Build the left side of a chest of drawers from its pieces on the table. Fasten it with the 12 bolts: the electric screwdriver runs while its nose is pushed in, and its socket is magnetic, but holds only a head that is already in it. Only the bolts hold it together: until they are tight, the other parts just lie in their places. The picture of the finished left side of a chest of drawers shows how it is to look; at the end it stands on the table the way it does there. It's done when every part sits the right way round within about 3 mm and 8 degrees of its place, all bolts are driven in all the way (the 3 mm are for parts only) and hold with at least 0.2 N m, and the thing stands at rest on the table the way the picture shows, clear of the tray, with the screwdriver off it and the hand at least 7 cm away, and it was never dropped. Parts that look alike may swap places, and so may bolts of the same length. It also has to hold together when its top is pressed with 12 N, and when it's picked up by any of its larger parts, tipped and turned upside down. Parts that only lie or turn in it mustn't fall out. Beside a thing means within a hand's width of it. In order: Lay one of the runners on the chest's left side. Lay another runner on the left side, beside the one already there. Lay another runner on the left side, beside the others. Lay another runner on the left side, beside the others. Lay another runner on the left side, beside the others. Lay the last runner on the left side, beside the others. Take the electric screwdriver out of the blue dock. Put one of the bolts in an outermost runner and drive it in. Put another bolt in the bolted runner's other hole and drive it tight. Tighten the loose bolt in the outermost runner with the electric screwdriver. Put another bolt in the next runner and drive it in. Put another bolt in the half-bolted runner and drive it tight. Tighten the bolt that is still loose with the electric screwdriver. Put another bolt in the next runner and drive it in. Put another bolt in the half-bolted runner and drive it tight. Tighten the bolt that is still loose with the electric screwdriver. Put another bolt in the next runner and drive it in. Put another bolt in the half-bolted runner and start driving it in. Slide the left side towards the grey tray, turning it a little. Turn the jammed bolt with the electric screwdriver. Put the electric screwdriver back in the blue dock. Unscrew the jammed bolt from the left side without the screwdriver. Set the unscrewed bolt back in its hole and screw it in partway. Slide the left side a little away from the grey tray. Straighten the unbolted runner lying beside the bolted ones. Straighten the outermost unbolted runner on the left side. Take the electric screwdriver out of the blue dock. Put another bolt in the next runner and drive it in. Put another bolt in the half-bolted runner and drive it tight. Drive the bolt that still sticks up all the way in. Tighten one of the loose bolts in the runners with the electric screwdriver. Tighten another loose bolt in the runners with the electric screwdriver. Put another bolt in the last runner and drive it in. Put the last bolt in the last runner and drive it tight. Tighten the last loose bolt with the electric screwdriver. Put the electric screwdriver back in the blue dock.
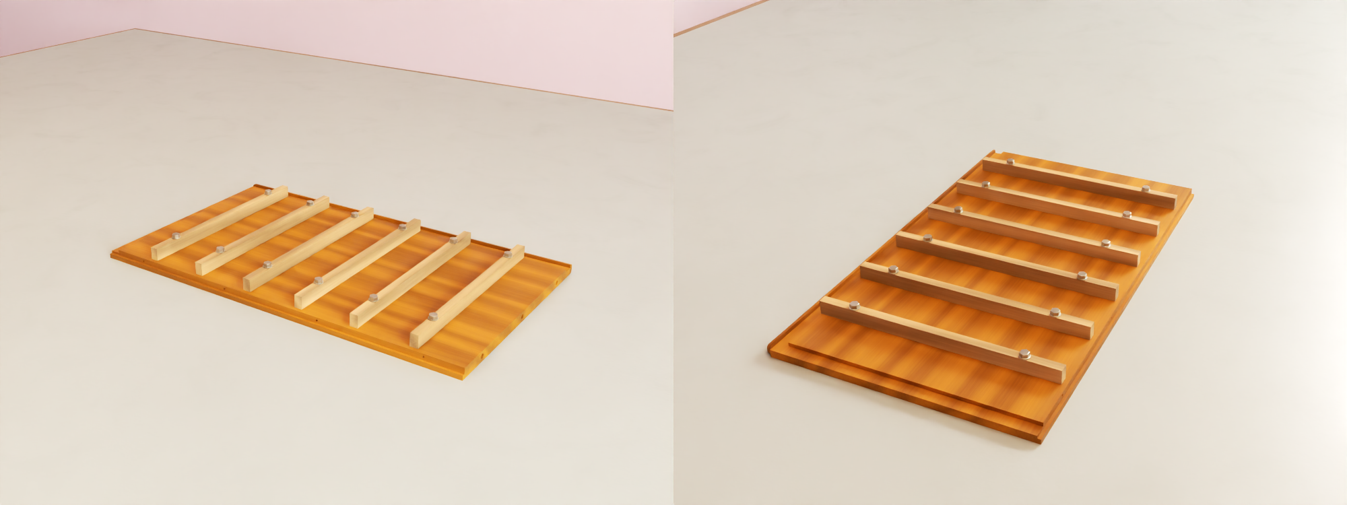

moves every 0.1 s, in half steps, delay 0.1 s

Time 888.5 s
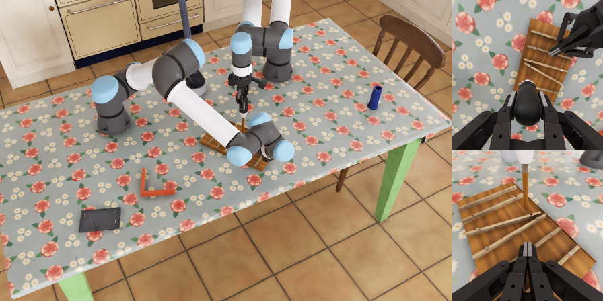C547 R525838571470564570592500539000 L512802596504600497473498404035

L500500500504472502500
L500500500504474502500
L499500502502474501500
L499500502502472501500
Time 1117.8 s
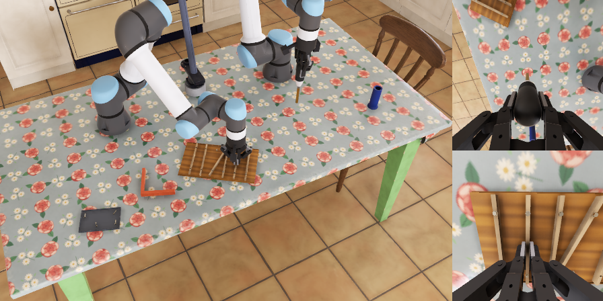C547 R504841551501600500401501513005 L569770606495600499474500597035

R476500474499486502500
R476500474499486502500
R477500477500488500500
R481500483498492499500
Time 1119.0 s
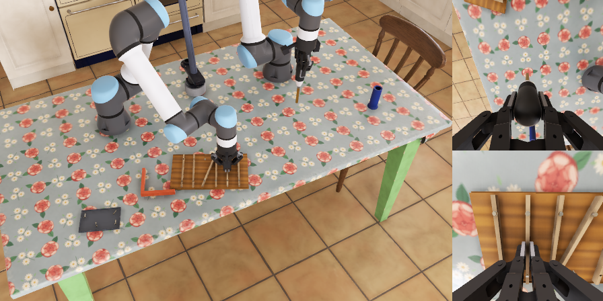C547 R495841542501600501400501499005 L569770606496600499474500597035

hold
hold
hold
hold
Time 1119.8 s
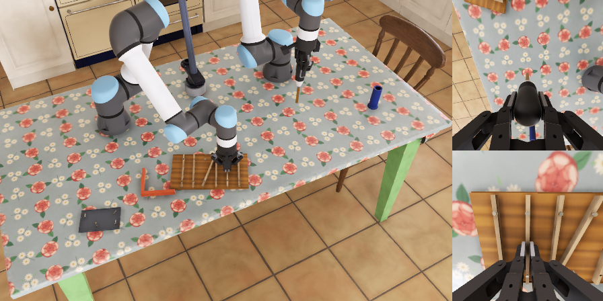C547 R495841542501600501400501499005 L569770606496600499474500597035

hold
hold
hold
hold
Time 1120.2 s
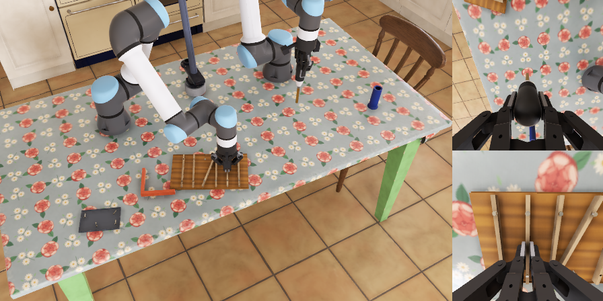C547 R495841542500600501400500500005 L569770606496600499474500597035

hold
hold
hold
hold
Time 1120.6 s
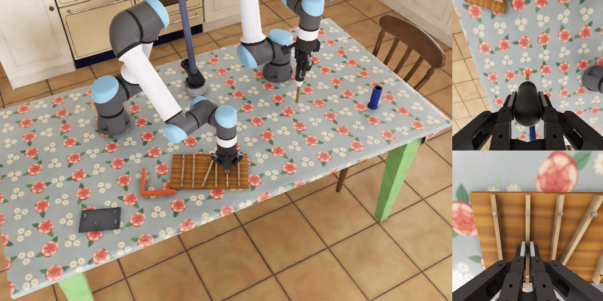C547 R495841542500600501400500500005 L569770606496600499474500597035

hold
hold
hold
hold
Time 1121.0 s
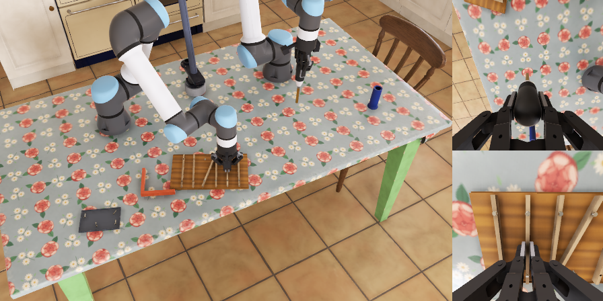C547 R495841542500600501400500500005 L569770606496600499474500597035

hold
hold
hold
hold
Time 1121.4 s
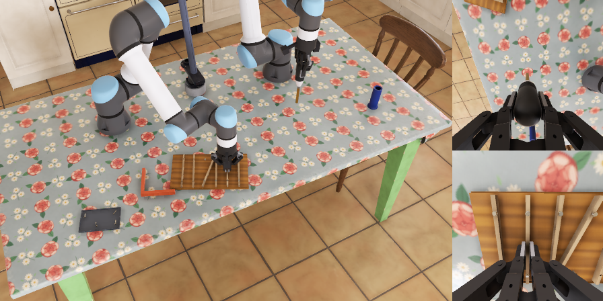C547 R495841542500600501400500500005 L569770606496600499474500597035

hold
hold
hold
hold
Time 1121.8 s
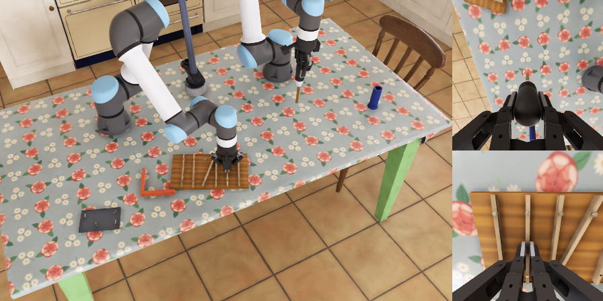C547 R495841542500600501400500500005 L569770606496600499474500597035

hold
hold
hold
hold
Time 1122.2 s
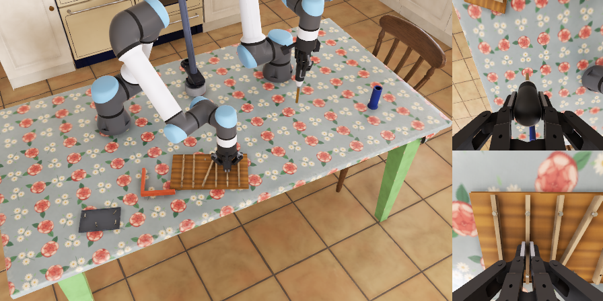C547 R495841542500600501400500499005 L569770606496600499474500597035

hold
hold
hold
hold
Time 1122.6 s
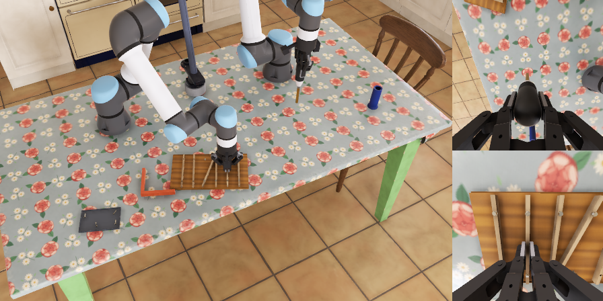C547 R495841542500600501400500499005 L569770606496600499474500597035

hold
hold
hold
hold
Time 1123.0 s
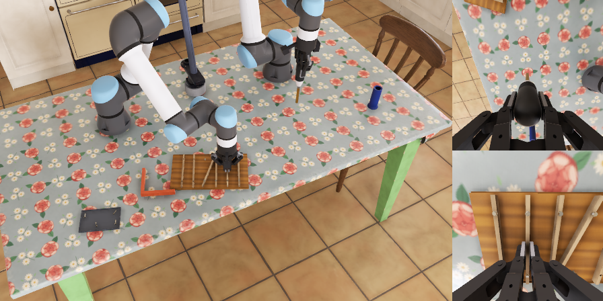C547 R495841542500600501400500499005 L569770606496600499474500597035

hold
hold
hold
hold
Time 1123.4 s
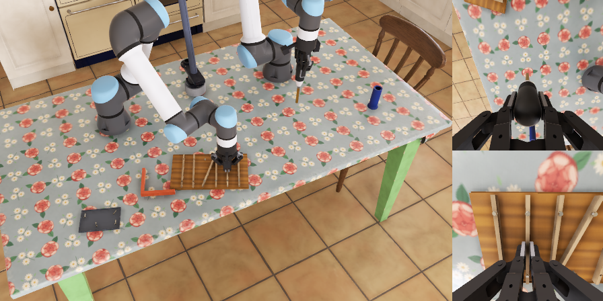C547 R495841542500600501400500499005 L569770606496600499474500597035

hold
hold
hold
hold
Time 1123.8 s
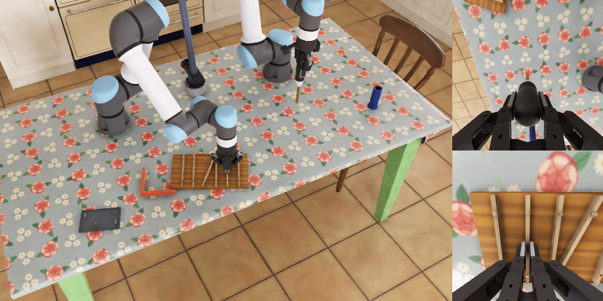C547 R495841542500600501400500499005 L569770606496600499474500597035

hold
hold
hold
hold
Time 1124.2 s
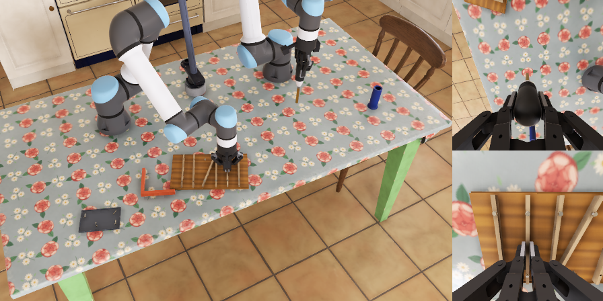C547 R495841542500600501400500499005 L569770606496600499474500597035

hold
hold
hold
hold
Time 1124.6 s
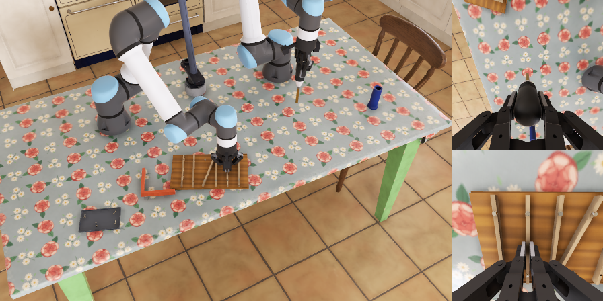C547 R495841542500600501400501499005 L569770606496600499474500597035

hold
hold
hold
hold
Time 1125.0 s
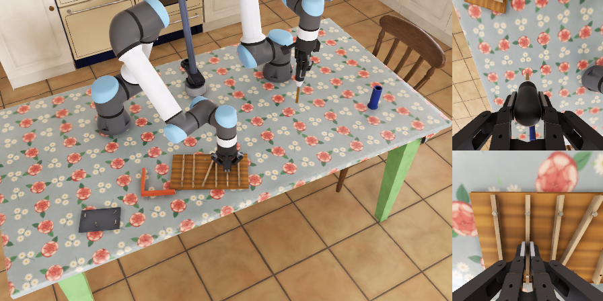C547 R495841542500600501400500499005 L569770606496600499474500597035

hold
R499500497
R497500492
R494500489
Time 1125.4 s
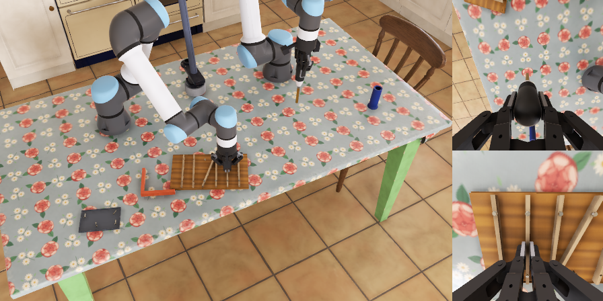C547 R495841542501600501400501499005 L569770606496600499474500597035

R493500486
R495500487
R497500492
hold
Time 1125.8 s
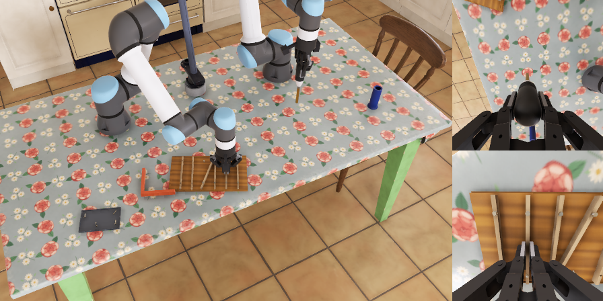C547 R494841540501600501400501500005 L569770606496600499474500597035

hold
hold
hold
hold
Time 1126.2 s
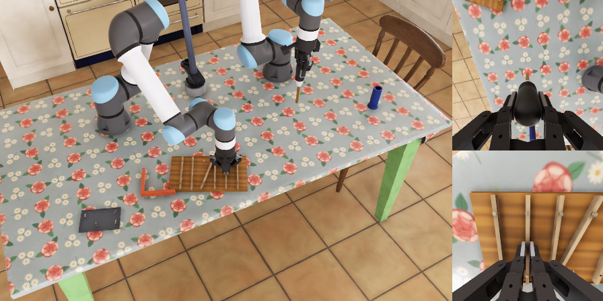C547 R494841539501600501400501500005 L569770606496600499474500597035

hold
hold
hold
hold
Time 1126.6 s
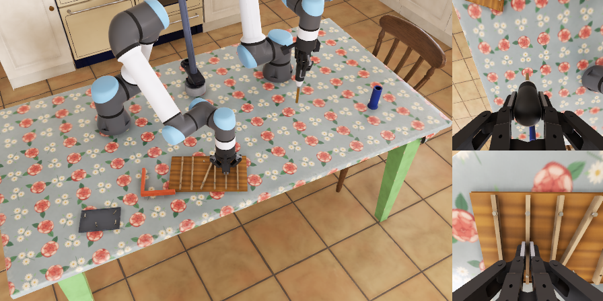C547 R494841539501600501400501500005 L569770606496600499474500597035

hold
hold
hold
hold
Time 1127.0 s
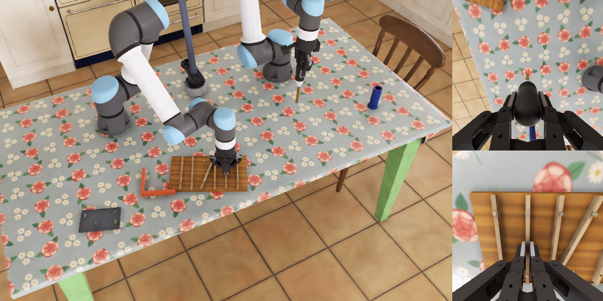C547 R494841539501600501400501500005 L569770606496600499474500597035

hold
hold
hold
hold
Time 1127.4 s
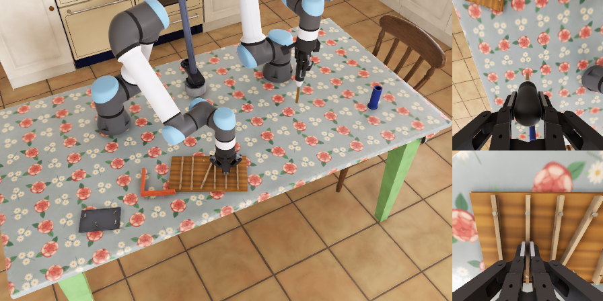C547 R494841539501600501400501500005 L569770606496600499474500597035

hold
hold
hold
hold
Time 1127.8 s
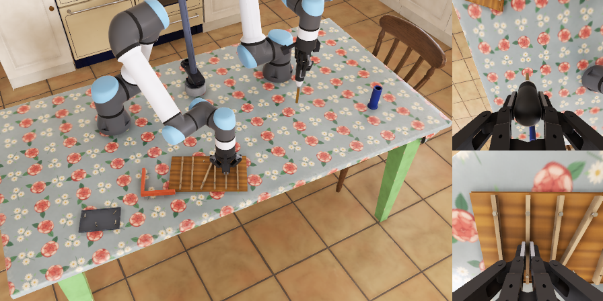C547 R494841539501600501400501500005 L569770606496600499474500597035

hold
hold
hold
hold
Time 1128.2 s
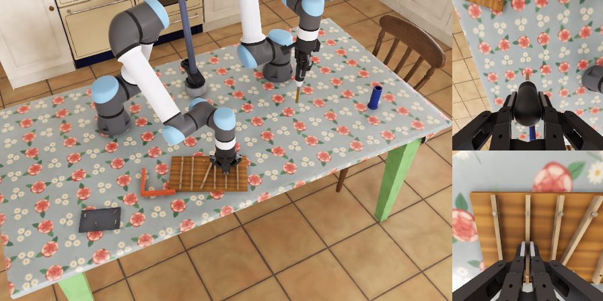C547 R494841539501600501400501500005 L569770606496600499474500597035

hold
hold
hold
hold
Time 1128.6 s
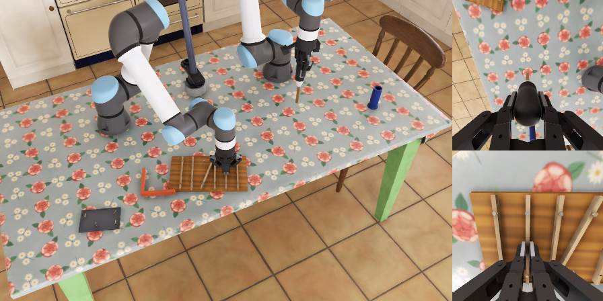C547 R494841539501600501400501500005 L569770606496600499474500597035

hold
hold
hold
hold
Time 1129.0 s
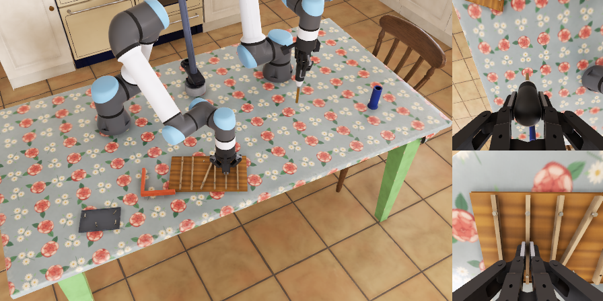C547 R494841539501600501400501500005 L569770606496600499474500597035

hold
hold
hold
hold
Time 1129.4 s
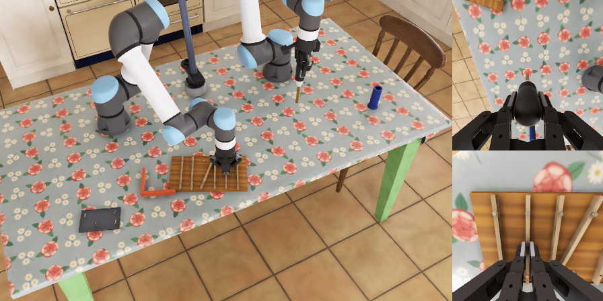C547 R494841539501600501400501500005 L569770606496600499474500597035

hold
hold
hold
hold
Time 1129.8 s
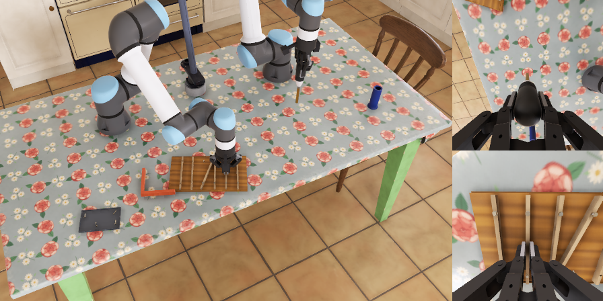C547 R494841539501600501400501500005 L569770606496600499474500597035

hold
hold
hold
hold
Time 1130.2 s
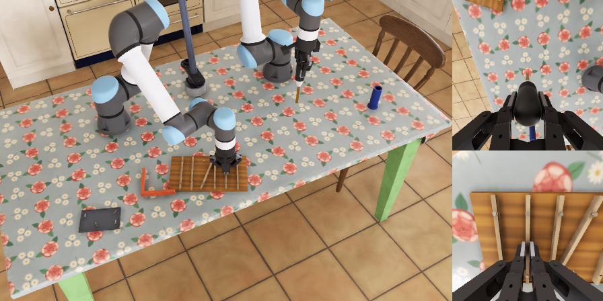C547 R494841539501600501400501500005 L569770606496600499474500597035

hold
hold
hold
hold
